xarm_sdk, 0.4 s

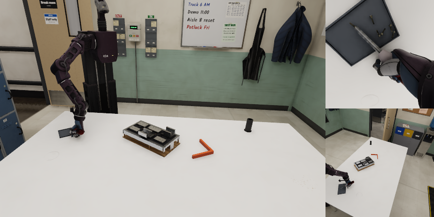R 417 -447 17, 13 -85 -50, 6 51 -86, 0, tips 30 53 86, 16 29 60, 5 28 60, -7 24 57, -18 24 56. Base. Camera 1539 -703 671, -68 61 -41, 66 75 2
arm.set_servo_cartesian([417.4, -447.4, 16.9, -120.5, 6.9, -175.1])
arm.set_gripper_position(0)
arm.move_thumb(30.0, 53.1, 86.3)
arm.move_index(16.3, 29.3, 59.8)
arm.move_middle(4.7, 27.5, 60.2)
arm.move_ring(-7.4, 24.2, 56.7)
arm.move_little(-17.8, 23.7, 55.9)
base.move(0.0, 0.0, 0.0)

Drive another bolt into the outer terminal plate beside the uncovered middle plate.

arm.set_servo_cartesian([409.8, -455.6, 16.2, -120.8, 7.0, -176.5])
arm.move_thumb(28.8, 55.1, 85.3)
arm.move_index(16.6, 38.4, 45.8)
arm.move_middle(4.3, 38.3, 50.0)
arm.move_ring(-9.1, 35.9, 45.7)
arm.move_little(-18.5, 34.5, 36.8)
base.move(0.0, -0.1, 0.0)
